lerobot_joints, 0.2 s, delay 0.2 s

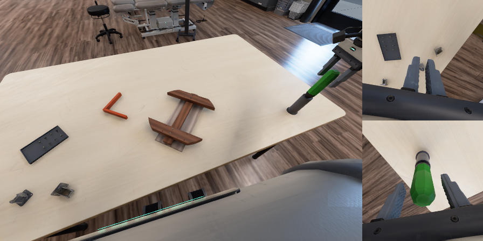R joints 94 81 -93 55 -90 91 -101, 363 -660 198, 0 0 -100, 96 -27 0, 60. L joints 102 62 -73 105 -76 115 -22, 391 300 352, 0 0 -100, -94 -35 0, 12. Torso joints 403. Base. Head -15 55. Camera 110 -19 505, 55 -15 -82, -26 -97 0
{"right_j1.pos": 94.5, "right_j2.pos": 81.5, "right_j3.pos": -93.2, "right_j4.pos": 54.8, "right_j5.pos": -89.9, "right_j6.pos": 91.2, "right_j7.pos": -100.9, "right_grip.pos": 55, "left_j1.pos": 102.1, "left_j2.pos": 62.4, "left_j3.pos": -72.9, "left_j4.pos": 105.4, "left_j5.pos": -75.8, "left_j6.pos": 115.1, "left_j7.pos": -22.3, "left_grip.pos": 11, "t1.pos": 402.6, "forward.pos": 0.0, "left.pos": 0.0, "turn_left.pos": 0.0, "pan.pos": -14.9, "tilt.pos": 55.0}

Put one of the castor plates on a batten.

{"right_j1.pos": 102.3, "right_j2.pos": 79.3, "right_j3.pos": -88.4, "right_j4.pos": 51.8, "right_j5.pos": -96.6, "right_j6.pos": 102.2, "right_j7.pos": -102.3, "right_grip.pos": 55, "left_j1.pos": 102.1, "left_j2.pos": 62.4, "left_j3.pos": -72.9, "left_j4.pos": 105.4, "left_j5.pos": -75.8, "left_j6.pos": 115.1, "left_j7.pos": -22.3, "left_grip.pos": 11, "t1.pos": 402.6, "forward.pos": -0.2, "left.pos": 0.0, "turn_left.pos": 0.0, "pan.pos": -14.8, "tilt.pos": 55.0}
